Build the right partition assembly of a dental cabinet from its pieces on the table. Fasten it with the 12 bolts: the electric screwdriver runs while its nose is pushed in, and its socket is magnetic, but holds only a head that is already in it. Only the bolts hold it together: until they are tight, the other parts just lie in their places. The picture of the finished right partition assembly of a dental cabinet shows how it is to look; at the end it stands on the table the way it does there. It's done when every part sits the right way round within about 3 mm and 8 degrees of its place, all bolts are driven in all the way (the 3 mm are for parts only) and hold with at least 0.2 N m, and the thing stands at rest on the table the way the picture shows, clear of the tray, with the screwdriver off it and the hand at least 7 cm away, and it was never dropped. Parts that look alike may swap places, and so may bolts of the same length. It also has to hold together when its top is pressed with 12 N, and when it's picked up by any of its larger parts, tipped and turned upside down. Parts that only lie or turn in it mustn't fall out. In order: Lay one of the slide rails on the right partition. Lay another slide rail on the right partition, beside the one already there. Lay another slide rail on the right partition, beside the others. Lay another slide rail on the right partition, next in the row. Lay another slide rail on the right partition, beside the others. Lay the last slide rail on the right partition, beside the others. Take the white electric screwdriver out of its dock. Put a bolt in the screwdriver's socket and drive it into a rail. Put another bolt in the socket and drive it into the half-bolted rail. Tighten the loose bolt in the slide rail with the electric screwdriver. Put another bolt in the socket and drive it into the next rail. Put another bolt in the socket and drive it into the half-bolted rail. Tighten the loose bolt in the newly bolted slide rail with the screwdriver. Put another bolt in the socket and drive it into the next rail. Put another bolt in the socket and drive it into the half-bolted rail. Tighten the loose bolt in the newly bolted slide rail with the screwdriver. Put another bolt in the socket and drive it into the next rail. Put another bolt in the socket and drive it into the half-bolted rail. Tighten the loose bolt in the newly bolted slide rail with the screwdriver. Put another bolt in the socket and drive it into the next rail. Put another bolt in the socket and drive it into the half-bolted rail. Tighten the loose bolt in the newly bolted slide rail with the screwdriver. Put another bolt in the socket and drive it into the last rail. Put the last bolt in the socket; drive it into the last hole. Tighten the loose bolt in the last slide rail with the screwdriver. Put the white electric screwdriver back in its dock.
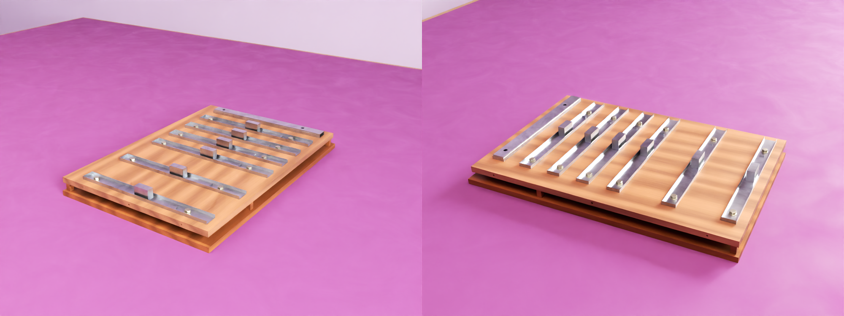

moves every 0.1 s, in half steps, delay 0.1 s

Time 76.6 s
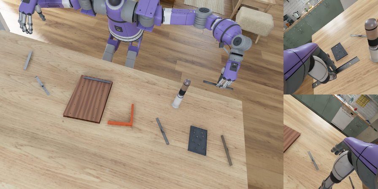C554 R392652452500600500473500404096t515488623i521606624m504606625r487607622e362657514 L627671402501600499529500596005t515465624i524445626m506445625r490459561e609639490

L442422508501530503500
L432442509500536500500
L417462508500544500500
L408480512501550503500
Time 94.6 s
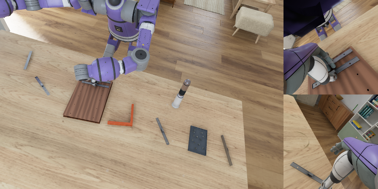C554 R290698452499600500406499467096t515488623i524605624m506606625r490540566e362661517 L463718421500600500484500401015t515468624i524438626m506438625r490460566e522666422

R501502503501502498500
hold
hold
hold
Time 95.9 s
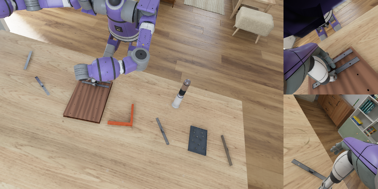C554 R291701453500600500405500468096t515488623i524604625m506606625r490540566e362662517 L463717421500600500484500401015t515468624i524438626m506438625r490460566e523666422

R499560502t500511501i500486501m500488500 L500474500500496500500
R500564500t500512500i500488500m500488500 L500470500500492500500
R501558498499500502500t500512500i500489500m500488500 L501468498502486501500
R501538498t500513500i500489500m500488500 L502468494503476499500
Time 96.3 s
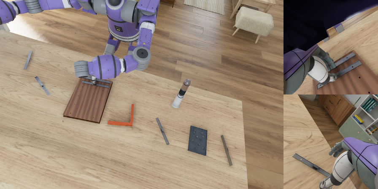C554 R290714453500600500405500468071t515503624i524587626m506591625r490540566e363666518 L463711421500600500490500400015t515468624i524438626m506438625r490460566e524664422

R501520498t500514500i500489500m500488500 L503468492503470499500
Rt500512500i500488500m500488500 L501470490502466501500
Rt500510500i500488500m500488500 L502472488502462501500
Rt500509500i500489500m500488500 L504472489504462501500e535488497
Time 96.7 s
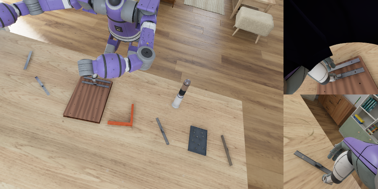C554 R290716452500600500405500468038t515519624i524571626m506574625r490540566e363667518 L463704419500600502519502402015t515468624i524438626m506438625r490460566e530662421

Rt500509500i500494500m500490500 L506472489504462501500
Rt500508500i500496500m500495500 L508474488502464501500
Rt500503500m500497500 L510474489502464501500
L512472489504462501500
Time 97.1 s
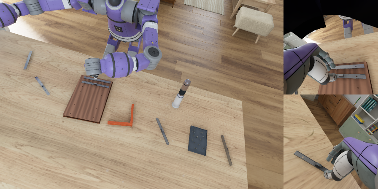C554 R290716452500600500405500468024t515527624i524565626m506566625r490540566e363667518 L465698416499600503545504411015t515468624i524438626m506438625r490460566e538660421

Rt500508498i499495499m500494499r500500499 L512472489503462503500
Rt500502500i500500499m501499500r500501500 L512474489501464503500e544486506
Ri500501500r500501500 L515474488502462501500
Rr500500501 L518474489504462501500
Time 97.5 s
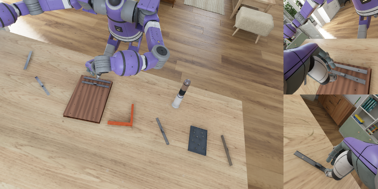C554 R290716452500600500405500468019t515530624i524564625m506564625r490541566e363667518 L467693414497600504565505425015t515468624i524438626m506438625r490460566e547657422

L520472490503462503500
Rt500499500 L523472489501462503500
L525474489501462503500
L525474487501464503500e551484517
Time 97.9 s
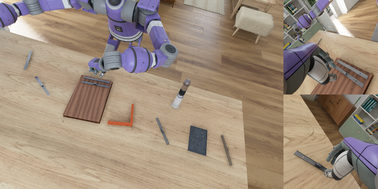C554 R290716452500600500405500468022t515528624i524565626m507565625r490540567e363667518 L472687412494600504584508446015t515468624i524438626m506438625r490460566e558656425

L528474486501464503500
L532474487501464503500
L535472488501462503500
L537472489501462503500
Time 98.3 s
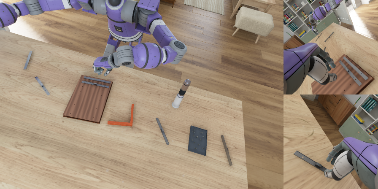C554 R290716452500600500405500468022t515528624i524565626m507565625r490540567e363667518 L479681409491600503595509472015t515468624i524438626m506438625r490460566e569652430

L540472488499464502500
L542474487499464502500
L542474487501464503500
L547472486501462503500e547482537
